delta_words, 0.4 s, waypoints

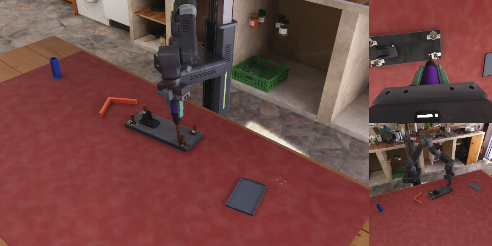R -33 821 1202, 9 99 -4, 83 -10 -55, 30. Base. Camera 971, 0 59 81, 100 0 0

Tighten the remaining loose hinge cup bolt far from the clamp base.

R right 10 near 6 tipaway 3 tipleft 5 close 30 B500500499
